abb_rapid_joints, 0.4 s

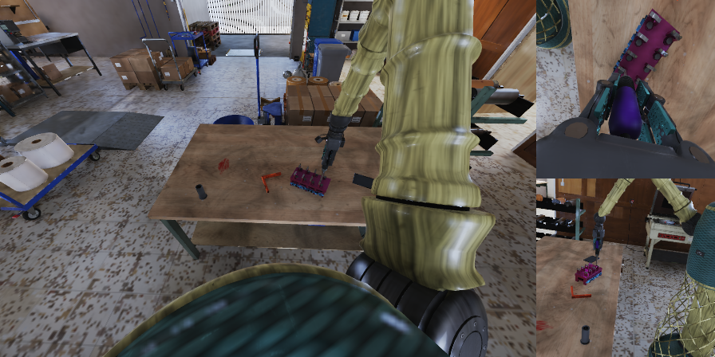R joints 140 24 -28 105 3 -29 90, 599 -618 1020, -1 0 -100, 78 -63 0, 29. Torso joints 770. Base. Head -27 47. Camera 121 -37 1618, 61 -31 -73, -45 -89 0
MoveAbsJ [139.8,24.1,-28.3,105.3,3.2,-29.2,89.7], vmax, fine, tool0;
g_MoveTo 29.3;
Set_torso [770.1];
Set_base [0.0,0.0,0.0];
Set_head [-27.0,46.9];

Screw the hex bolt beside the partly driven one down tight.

MoveAbsJ [137.9,21.6,-30.3,105.2,11.4,-29.5,82.8], vmax, fine, tool0;
g_MoveTo 14.6;
Set_base [-0.1,0.0,0.0];
